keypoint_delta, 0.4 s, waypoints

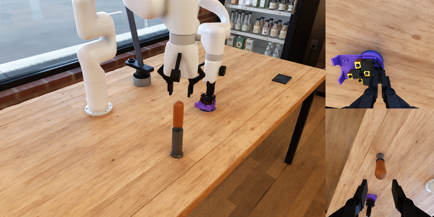R 57 377 754, 0 100 0, -97 0 23, 52. L 225 560 1113, 0 100 0, 46 0 89, 7. Camera 645, 0 51 86, 100 0 0

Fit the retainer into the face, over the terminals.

R500500500 L500505500497500494503500507
